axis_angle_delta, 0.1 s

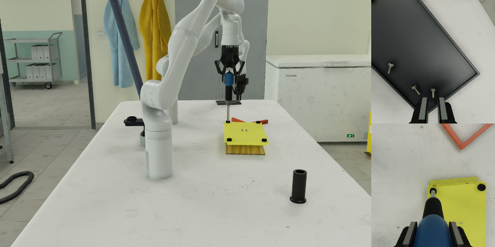R 343 130 1022, -1 0 -100, 99 -17 -1, 37. L 470 750 803, 0 0 -100, 60 80 0, 11. Camera 166 -1569 1303, -1 96 -28, 100 1 -1

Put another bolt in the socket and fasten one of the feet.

right position: 0.0 -0.1 -0.6; rotation: -1.00 0.03 -0.01 0.1; gripper: 0.0
left gripper: 1.1
